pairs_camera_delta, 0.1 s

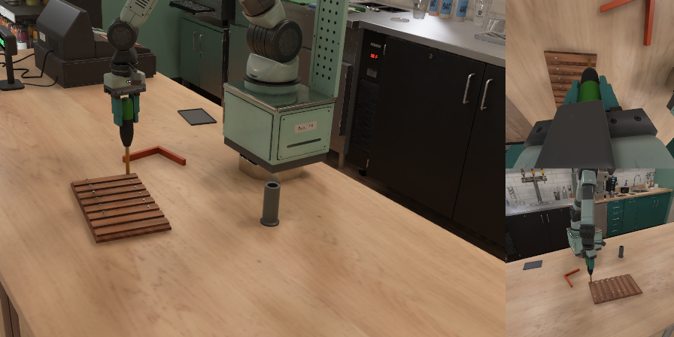R -331 -130 1579, -5 91 41, 77 -23 60, 36. Camera 736, 6 -91 -41

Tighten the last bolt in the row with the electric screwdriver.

position x=+0 y=+2 z=+1 rotation rx=-0.1 ry=-0.1 rz=+0.2 grip=-10
